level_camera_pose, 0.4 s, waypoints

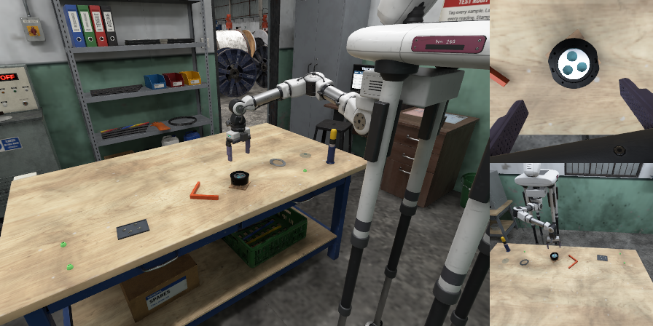R -39 509 1192, 0 100 0, 68 0 73, 107. Base. Camera 678, -1 42 91, 100 2 0
R490627548500600500568500573107 B500500500

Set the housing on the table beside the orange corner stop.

R490648550500600500569500573107
